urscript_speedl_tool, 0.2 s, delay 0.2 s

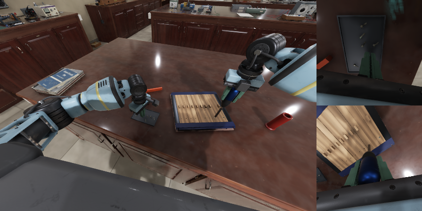R 316 338 330, 0 100 0, 93 0 -36, 35. L -89 489 349, 0 100 1, -56 0 -83, 2. Base. Head 12 50. Camera 522, 0 76 65, 100 0 0

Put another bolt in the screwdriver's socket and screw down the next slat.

speedl(in_tool([0.000, 0.000, 0.000, 0.00, 0.00, 0.00]), a=5) # right
rq_move(197) # right
speedl(in_tool([0.070, -0.051, -0.033, 0.05, 0.35, -1.40]), a=5) # left
rq_move(247) # left
set_base([0.000, 0.000, 0.00])
set_head([0.00, 0.00])
